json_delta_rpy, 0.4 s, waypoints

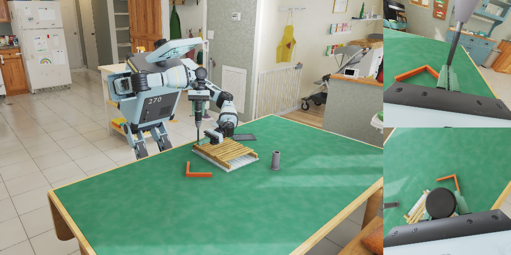R 589 -84 292, 37 -34 -87, -67 -74 0, 36. L 587 -72 120, -4 -99 -15, -100 4 0, 2. Base. Camera 1716 -1017 804, -73 57 -37, 62 78 0

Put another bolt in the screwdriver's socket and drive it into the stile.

{"right": {"position": {"x": 0.2, "y": 0.3, "z": 6.0}, "rotation": {"roll": 0.2, "pitch": -0.7, "yaw": -4.5}, "grip": 0.24}, "left": {"position": {"x": 0.8, "y": 0.4, "z": 3.7}, "rotation": {"roll": 0.1, "pitch": -0.3, "yaw": 0.0}, "grip": 0.00}, "base": {"forward": -0.1, "left": 0.1, "turn_left": 0.0}}
